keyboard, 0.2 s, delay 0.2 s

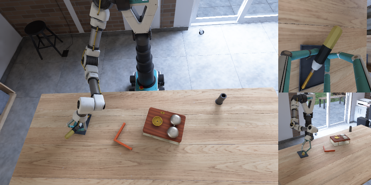R -505 990 324, -53 83 -15, -74 -37 57, 19, tips 0 -23 198, 4 12 195, -4 12 195. Base. Camera 1808, -8 86 50, 100 9 0

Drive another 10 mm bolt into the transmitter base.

> a6 r5 s3 k3 q1 l3
